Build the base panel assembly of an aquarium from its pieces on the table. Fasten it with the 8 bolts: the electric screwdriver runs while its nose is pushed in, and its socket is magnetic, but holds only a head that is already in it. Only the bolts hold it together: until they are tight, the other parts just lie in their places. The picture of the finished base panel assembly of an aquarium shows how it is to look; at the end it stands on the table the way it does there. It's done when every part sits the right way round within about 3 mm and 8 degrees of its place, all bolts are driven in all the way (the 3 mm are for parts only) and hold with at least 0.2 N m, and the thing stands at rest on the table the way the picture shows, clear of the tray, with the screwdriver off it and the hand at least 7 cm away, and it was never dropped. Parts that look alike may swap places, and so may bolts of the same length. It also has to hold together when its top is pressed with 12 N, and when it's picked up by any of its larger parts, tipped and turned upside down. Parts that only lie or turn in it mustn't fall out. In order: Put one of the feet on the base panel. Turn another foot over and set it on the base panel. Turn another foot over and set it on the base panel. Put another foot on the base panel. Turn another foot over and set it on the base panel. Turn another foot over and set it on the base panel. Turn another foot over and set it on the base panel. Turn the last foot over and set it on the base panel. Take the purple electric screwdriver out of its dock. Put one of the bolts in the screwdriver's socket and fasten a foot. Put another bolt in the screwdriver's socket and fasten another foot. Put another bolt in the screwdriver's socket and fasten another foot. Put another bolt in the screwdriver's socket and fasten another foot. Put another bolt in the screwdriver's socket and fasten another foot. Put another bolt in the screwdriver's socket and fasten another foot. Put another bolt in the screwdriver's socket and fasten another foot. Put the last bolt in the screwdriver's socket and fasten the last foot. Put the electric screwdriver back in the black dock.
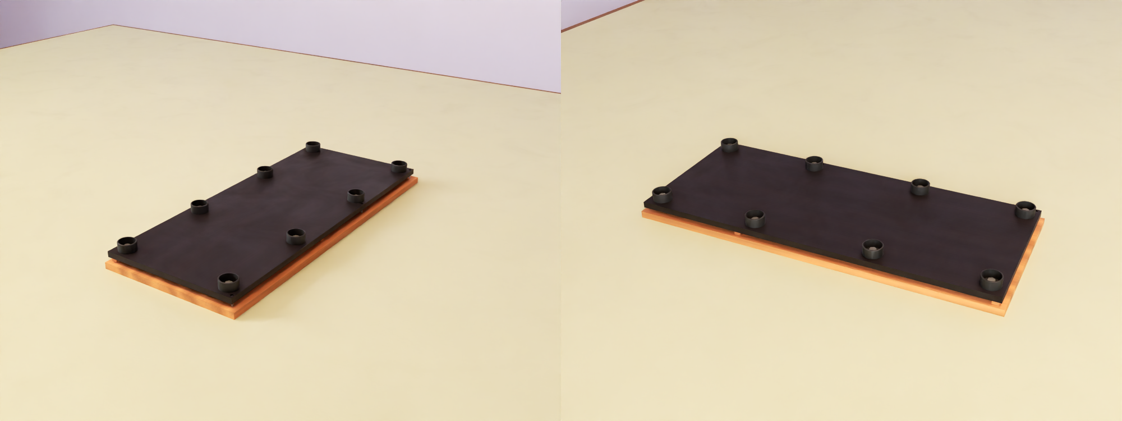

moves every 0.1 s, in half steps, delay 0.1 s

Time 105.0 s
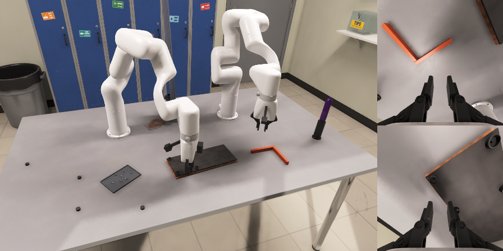C533 R501691464503600498520501598028e445576538 L593676523501600499404501528026e562564611

R417502421497522490500
R420500422496522493500
R421500424496520493500
R422502425498520492500
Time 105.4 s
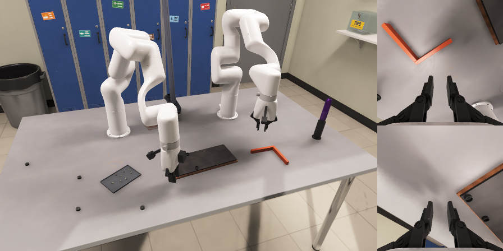C533 R484691449508600495534502594028e442576533 L593676523501600499404501528026e562564611

R420502422497522490500
R423502424497522490500e495512464
R425502428497520490500
R433508437498516492500
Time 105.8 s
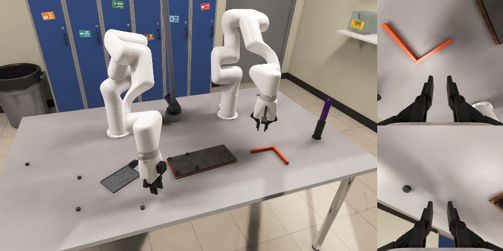C533 R468692433513599491548501588028e440577525 L593676523501600499404501528026e562564611

R445516449499514494500
R466524466500510496500
R484524481
R493518492499502498500
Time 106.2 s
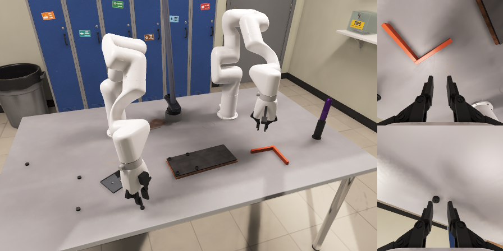C533 R456695423517598489557499582028e439580518 L593676523501600499404501528026e562564611

hold
hold
hold
hold
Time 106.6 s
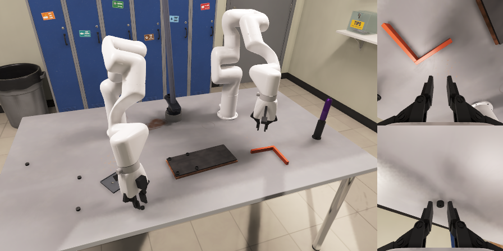C533 R455697422518598489558499582028e439581516 L593676523501600499404501528026e562564611

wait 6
R500502500
R502508499
R502514499
R502516499
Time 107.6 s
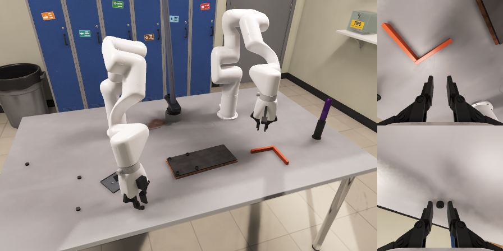C533 R456698422517598489558499582028e440582516 L593676523501600499404501528026e562564611

R502512499
R500508500
hold
hold
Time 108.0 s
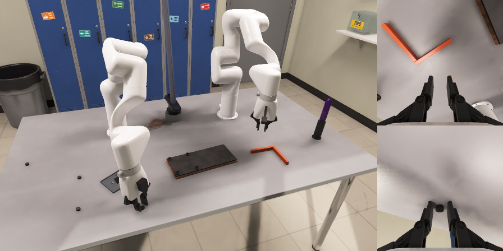C533 R456700421518598489557499582028e440583514 L593676523501600499404501528026e562564611

R498502501500500500482
hold
hold
hold
hold
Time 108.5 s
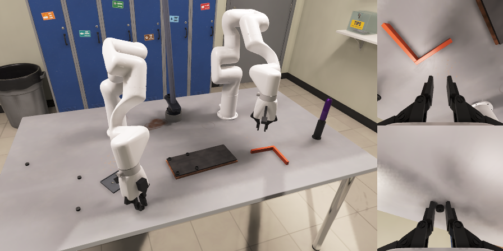C533 R455700421518598489558499582016e440583514 L593676523501600499404501528026e562564611

hold
hold
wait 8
R502500499 L497498499499500503503
R503492501 L489498497500500507503
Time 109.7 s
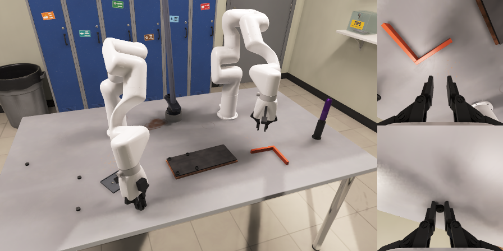C533 R455700421518598488558499582016e440583514 L593676523501600499404501528026e562564611

R505482504501500497500 L476496491496500514503
R509470511503500494500 L463496484492500521495
R516466523508498486500 L455494478489500529500
R528466537510498478500 L445494474490500534500
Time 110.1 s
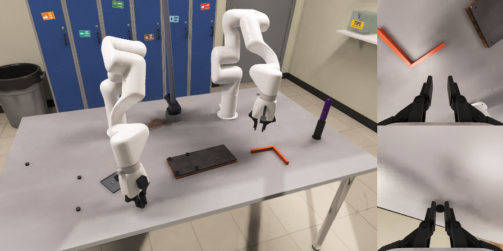C533 R456697423520598489558497582016e439581516 L588675521492600496404493528029e563564611

R534468547513498471500 L442492472489500537507
R538472554516498468500e470478515 L440492473487500538500
R539472558517496465500 L440492473485500539500
R540472560518496464500 L438494474485500539500
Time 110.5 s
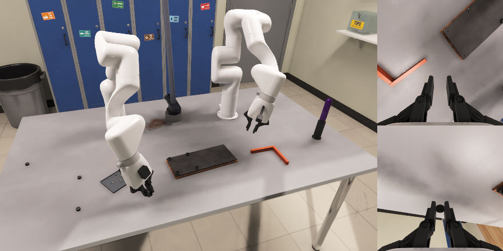C533 R463691431537593498554480582016e432576520 L577674515468594489409472530025e565564609

R539470558518496464500 L443492473487498538500
R541472559518496464500 L441492474487498538500
R541472559518498464500 L440490473485500539500
R541474559518498464500 L437490472486500540500
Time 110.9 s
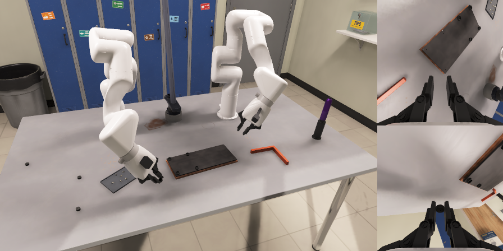C533 R471685444559580509544458579016e426572522 L564673510445581481418452533025e567564604

R540472557517498462500 L439488471486500540500
R540472560517496462500 L440488473485500539500
R537470559516496463500 L441490474487500538500
R540470560516496463500 L440490473487498538500
